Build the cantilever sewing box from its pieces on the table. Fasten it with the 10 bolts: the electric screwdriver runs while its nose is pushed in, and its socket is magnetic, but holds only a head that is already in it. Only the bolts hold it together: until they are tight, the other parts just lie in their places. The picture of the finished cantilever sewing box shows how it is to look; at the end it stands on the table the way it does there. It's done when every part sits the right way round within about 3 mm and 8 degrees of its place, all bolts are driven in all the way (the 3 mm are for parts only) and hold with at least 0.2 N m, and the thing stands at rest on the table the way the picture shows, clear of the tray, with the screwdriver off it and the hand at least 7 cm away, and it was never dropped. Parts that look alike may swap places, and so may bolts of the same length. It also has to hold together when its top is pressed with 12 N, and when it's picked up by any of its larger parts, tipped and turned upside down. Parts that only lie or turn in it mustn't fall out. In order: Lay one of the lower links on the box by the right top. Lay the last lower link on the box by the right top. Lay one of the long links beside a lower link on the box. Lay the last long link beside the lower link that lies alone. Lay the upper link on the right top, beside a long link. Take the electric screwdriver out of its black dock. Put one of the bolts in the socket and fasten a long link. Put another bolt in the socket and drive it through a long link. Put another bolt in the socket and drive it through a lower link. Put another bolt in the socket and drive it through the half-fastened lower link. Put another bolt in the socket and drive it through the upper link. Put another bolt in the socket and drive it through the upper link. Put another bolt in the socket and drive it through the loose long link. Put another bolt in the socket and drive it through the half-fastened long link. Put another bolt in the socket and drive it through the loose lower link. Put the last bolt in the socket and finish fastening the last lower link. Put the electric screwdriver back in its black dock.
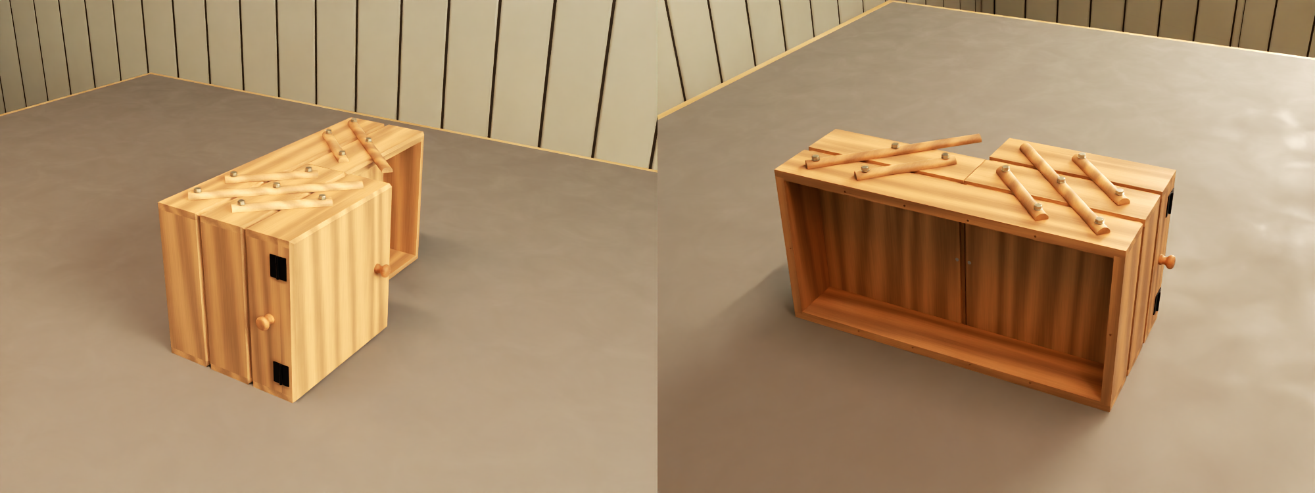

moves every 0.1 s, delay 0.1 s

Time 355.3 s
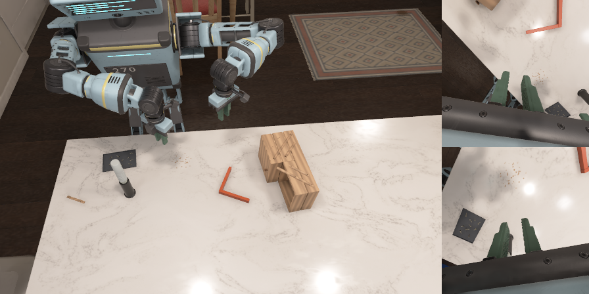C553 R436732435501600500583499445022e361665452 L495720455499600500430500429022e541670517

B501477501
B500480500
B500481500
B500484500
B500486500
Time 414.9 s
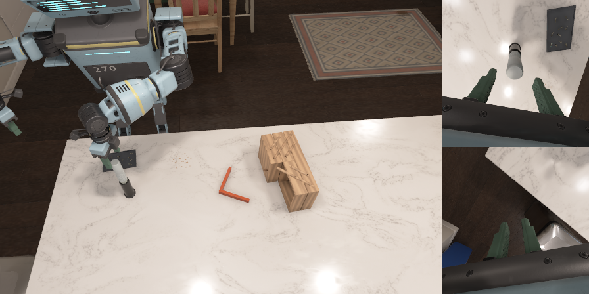C553 R303719437500600500582500443022e246682486 L399725409499600500517500599062e458667459

L499526500
L499528500
L499527500
L499526499
L500522499
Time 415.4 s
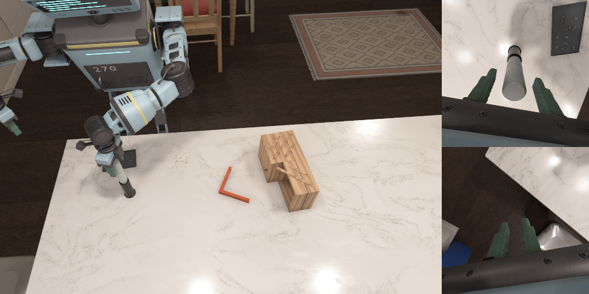C553 R303719437500600500582500443022e246682486 L398740409499600501517499599062e458674458

L500519500
L500514500
L500510501
L500506501
L500504500
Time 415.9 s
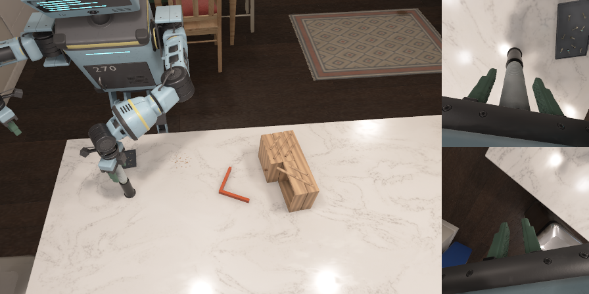C553 R303719437500600500582500443022e246682486 L398748409499600501517500599062e457679457

hold
hold
L500500500500500500460
L500500500500500500460
L500500500500500500460
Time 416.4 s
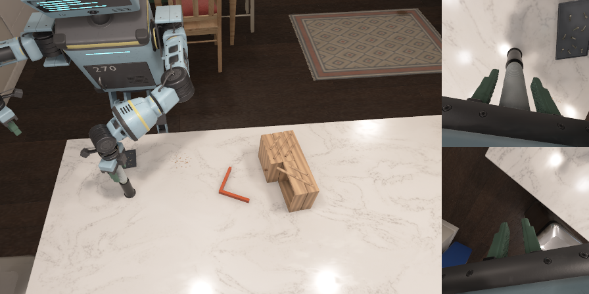C553 R303719437500600500582500443022e246682486 L398749409499600501517500599048e457680457

L500500500500500500460
hold
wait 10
L500498501
L500496501500500500500
L500491501
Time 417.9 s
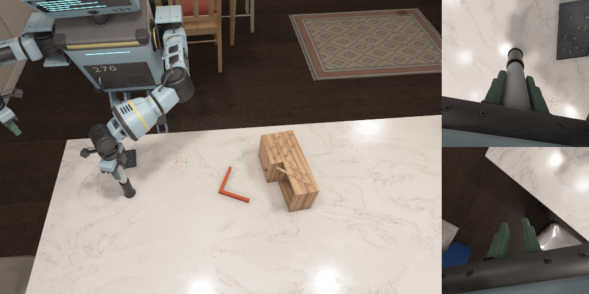C553 R303720437500600500582500443022e246682486 L398749409499600500517500599033e457680457

L500485500
L500479499
L500475499
L500471499
L500468501
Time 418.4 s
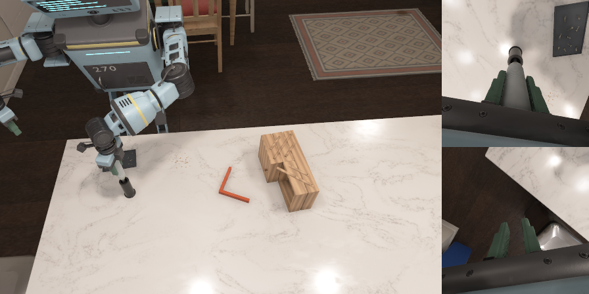C553 R303719437500600500582500443022e246682486 L398739409499600500517500599033e458676458

L499467502
L499467501
L500471500
L500477500
L500484500
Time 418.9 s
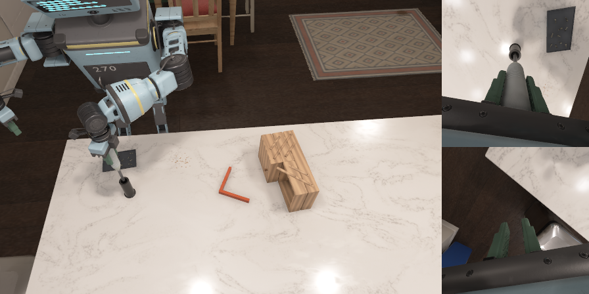C553 R303719437500600500582500443022e246682486 L398723409499600500517500599033e458667459

L500490500
L500495500
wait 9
L500498500
hold
hold
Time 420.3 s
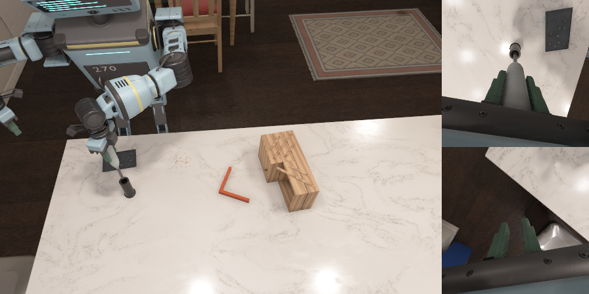C553 R303719437500600500582500443022e246682486 L398719409499600500517500599033e457665459

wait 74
B500503500
B501506500
B502510500
B502513500
B502515500
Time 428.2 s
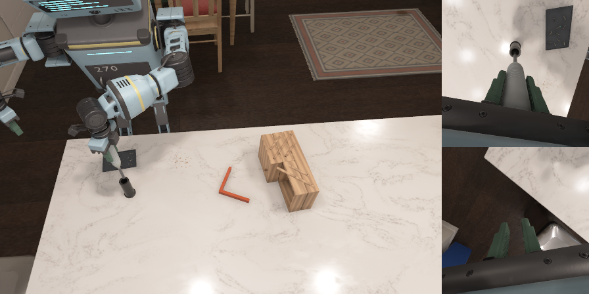C553 R305719437500600500582500443022e249682486 L400719409499600500517500599033e460665459

B502518500
B503521499
B503524499
B504526500
B504528500
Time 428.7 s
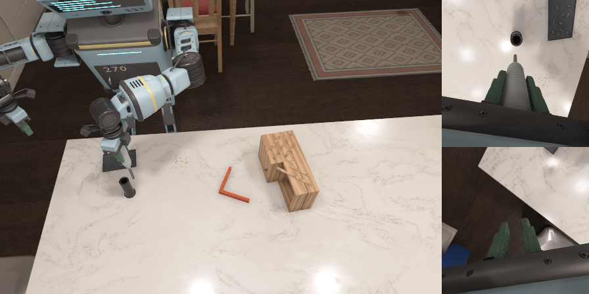C553 R316719437500600500582500442022e259682486 L410719409499600500517500599033e470665459

B504531499
B505533499
B505534500
B505535500
B505537499
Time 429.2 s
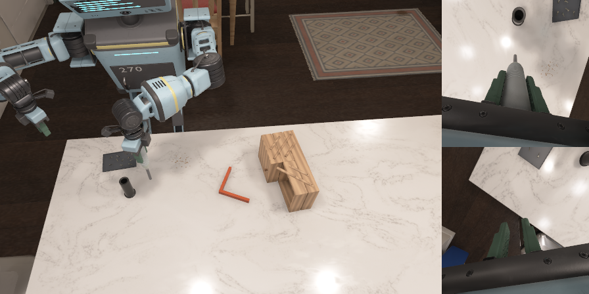C553 R333719436500600500582500442022e276682485 L428719408499600500517500598033e487665458

B505538499
B505539500
B506539500
B506539499
B505539499
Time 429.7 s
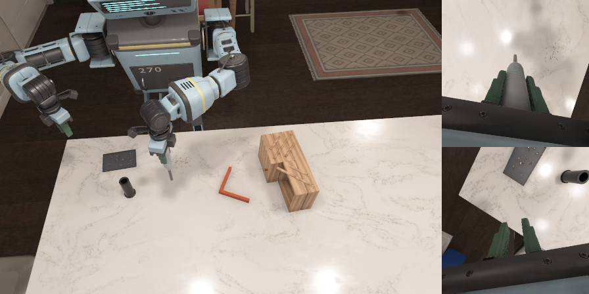C553 R354719435500600500582500442022e297682484 L448719407499600500518500598033e508665457

B505539499
L500499501 B505538500
B505537500
B505537500
B505535499
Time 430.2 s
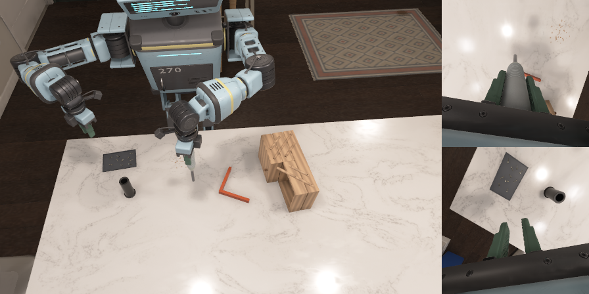C553 R374719435500600500581500442022e318682484 L469719406499600500518500598033e529665455

B505533499
B505532499
B504530500
B504527500
B504525500
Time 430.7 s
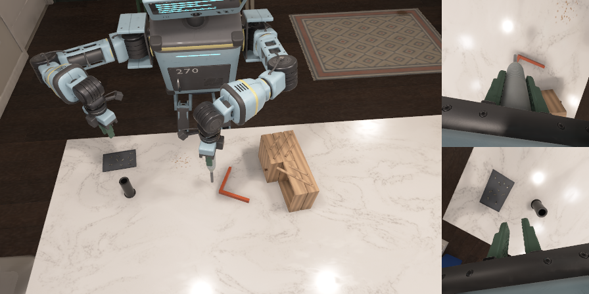C553 R392719434500600500581500442022e336682483 L487719405499600500518500598033e547665454

B503523499
B503520500
B502517500
B502514500
B502511500
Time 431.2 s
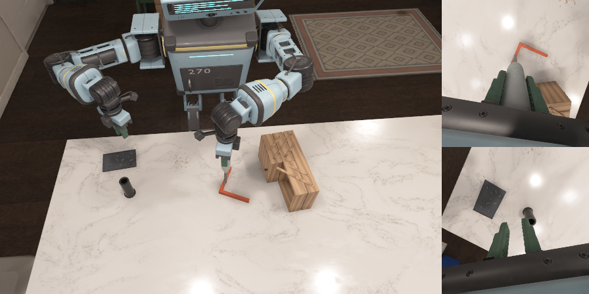C553 R404719433500600500581500442022e348682483 L499719404499600500518500598033e559665453

B501508500
B500505500
hold
hold
hold
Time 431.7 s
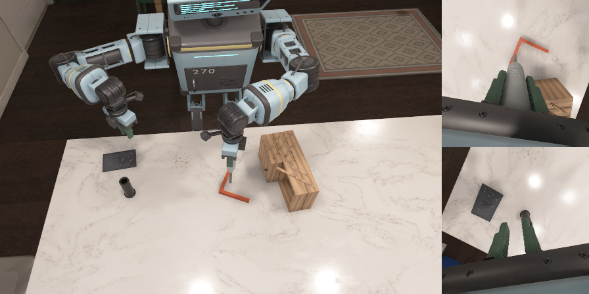C553 R408719433500600500581500442022e352682482 L503719404499600500518500598033e562665453

hold
hold
hold
hold
hold
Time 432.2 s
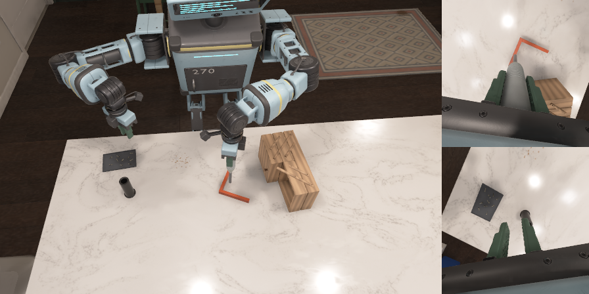C553 R408719433500600500581500442022e352682482 L503719404499600500518500598033e562665453

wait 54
R500501500500502500500 L499499502500500502500
R499502499500505500503 L498499506500500504500
R497506497500511500500 L497497512499502507500
R494511494500519500495 L496495517498506511500
R492516492500527500500 L495494520497512513500
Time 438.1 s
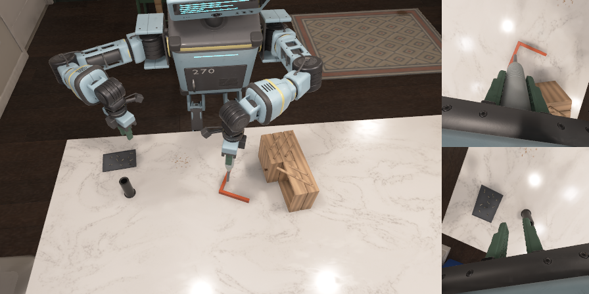C553 R407721432500600500576500435025e352683483 L502719407493600499519502598033e567666454

R490519489500534500496 L494493521495520514500
R488520487500539500500 L494494520493528512500
R487522486500541500497 L495494518491535508500
R486523486500542500500 L495495514488539505500
R485523486499542501500e500503501 L496496511487540505500
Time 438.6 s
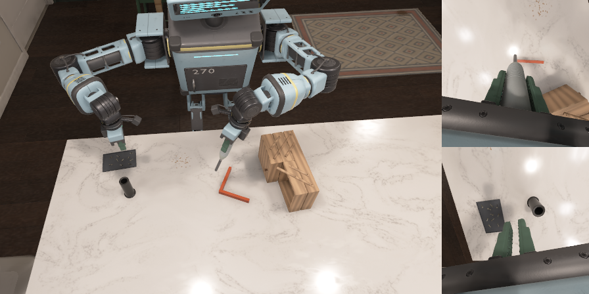C553 R402731426500600500521500402012e351686483 L499716417471596497556520580033e581670458

R485524487499542501500 L497496510486540504500
R486524488499542500497 L497496510484540504500
R485525493500542500500 L496497511483540504500
R485522497500542500500 L496496512483540504500
R485521504499542500500 L496497512482540504500
